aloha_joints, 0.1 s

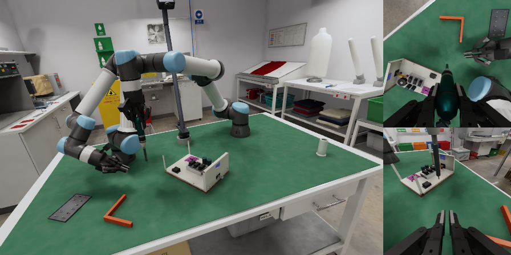R joints -63 -14 146 82 50 29, 367 -387 879, 30 82 -49, 94 -35 -1, 8. L joints 55 39 39 79 90 22, 386 -274 1090, 0 0 -100, -55 -84 0, 30. Camera 1167 -251 1360, -89 24 -38, 29 95 -8
[0.955, 0.685, 0.685, 1.374, 1.568, 0.375, 0.35, -1.098, -0.243, 2.548, 1.430, 0.874, 0.501, 0.09]

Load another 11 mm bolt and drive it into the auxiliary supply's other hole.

[0.935, 0.576, 0.884, 1.463, 1.569, 0.356, 0.23, -1.090, -0.256, 2.506, 1.560, 0.960, 0.639, 0.05]
